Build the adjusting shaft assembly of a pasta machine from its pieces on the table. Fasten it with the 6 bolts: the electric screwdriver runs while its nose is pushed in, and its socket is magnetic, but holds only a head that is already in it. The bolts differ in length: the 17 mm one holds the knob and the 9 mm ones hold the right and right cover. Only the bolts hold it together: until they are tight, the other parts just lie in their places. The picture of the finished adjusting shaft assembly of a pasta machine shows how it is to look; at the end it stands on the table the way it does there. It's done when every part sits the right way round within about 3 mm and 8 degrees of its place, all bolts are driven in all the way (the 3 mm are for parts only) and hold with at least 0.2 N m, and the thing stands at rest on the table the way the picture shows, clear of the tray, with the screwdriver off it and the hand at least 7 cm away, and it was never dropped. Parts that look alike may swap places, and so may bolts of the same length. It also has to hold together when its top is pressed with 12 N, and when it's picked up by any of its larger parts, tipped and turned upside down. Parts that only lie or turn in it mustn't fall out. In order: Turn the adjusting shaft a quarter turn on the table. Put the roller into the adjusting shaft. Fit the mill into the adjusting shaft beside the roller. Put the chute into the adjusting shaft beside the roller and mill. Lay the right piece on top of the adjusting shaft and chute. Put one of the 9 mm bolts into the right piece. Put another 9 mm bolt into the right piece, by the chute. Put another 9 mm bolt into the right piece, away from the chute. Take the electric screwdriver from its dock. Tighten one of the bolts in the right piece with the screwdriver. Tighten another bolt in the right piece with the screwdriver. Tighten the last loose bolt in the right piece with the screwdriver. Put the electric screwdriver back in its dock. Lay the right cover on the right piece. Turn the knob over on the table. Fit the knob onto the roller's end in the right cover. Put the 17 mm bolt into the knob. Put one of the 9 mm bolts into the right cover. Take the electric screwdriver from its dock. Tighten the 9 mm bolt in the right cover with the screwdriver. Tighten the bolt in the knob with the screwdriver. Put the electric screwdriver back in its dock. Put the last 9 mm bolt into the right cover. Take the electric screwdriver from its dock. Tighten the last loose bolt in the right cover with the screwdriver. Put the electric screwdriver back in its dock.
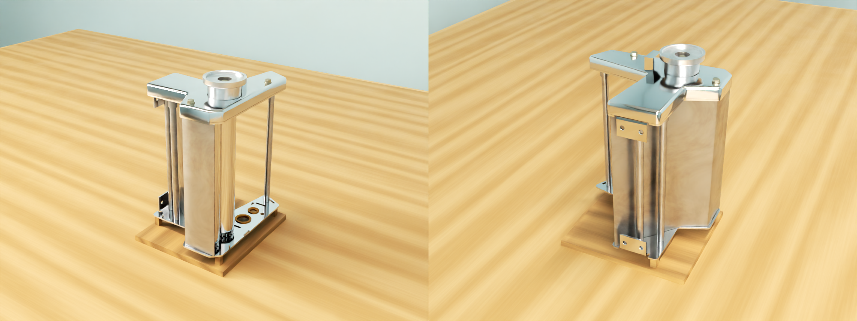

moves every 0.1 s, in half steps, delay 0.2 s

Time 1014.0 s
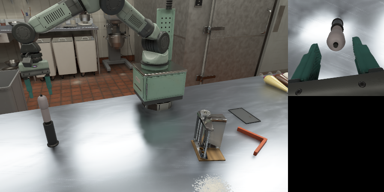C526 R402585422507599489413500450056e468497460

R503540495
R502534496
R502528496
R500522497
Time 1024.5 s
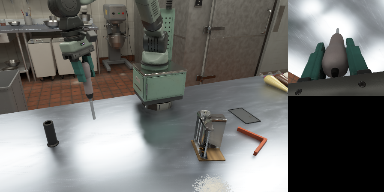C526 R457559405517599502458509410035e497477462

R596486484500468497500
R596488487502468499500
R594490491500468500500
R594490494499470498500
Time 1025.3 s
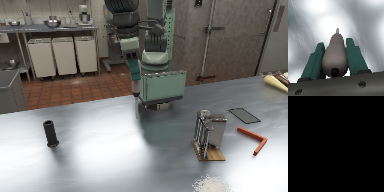C526 R499555400516598510506509401035e514470467

R601488498496468498500
R594488499496468498500
R598488501496468498500
R598488504496470498500
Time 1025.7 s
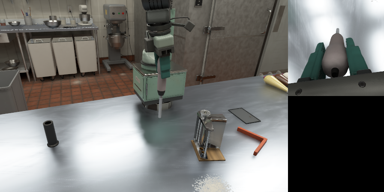C526 R521552400514598511529507404035e521469470

R599490505496470498500
R600492507494470500500
R596498505494470500500
R580502505496474498500
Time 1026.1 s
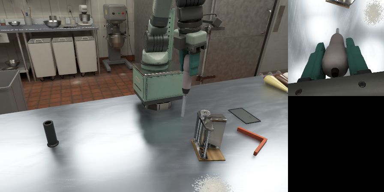C526 R542551401512599511550503414035e527468472

R563508507497480500500
R541512505497488500500
R521516503499494498500
R507514502
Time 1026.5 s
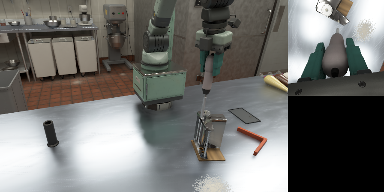C526 R558552402510599509564501423035e532469472

R501510502
hold
hold
R499498498
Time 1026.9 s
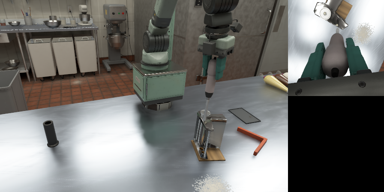C526 R560555402511599509566500424035e533469471

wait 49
R501500502
R504502505
R508502506
R509502508498498501500
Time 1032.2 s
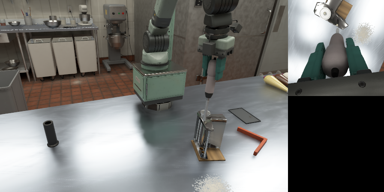C526 R560555402511599509565500424035e533469471

R509504508
R509504508
R507504505
R505502503
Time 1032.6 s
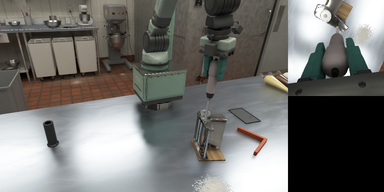C526 R562556404510599509566500425035e534469472

hold
hold
hold
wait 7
R499498498
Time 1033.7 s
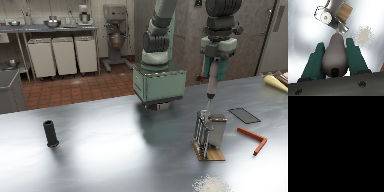C526 R563557405510599509566500425035e534469472

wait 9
R500500500
hold
R499502498
hold
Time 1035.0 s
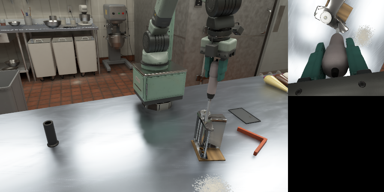C526 R562557404510599509566500425035e534469472

R500502500
hold
R500500500
R500500500
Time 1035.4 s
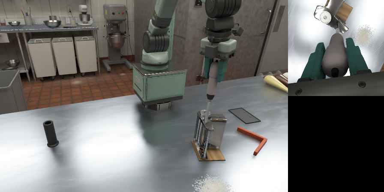C526 R562558404510599509566500425035e534469472

R500502500
R500498500
hold
hold
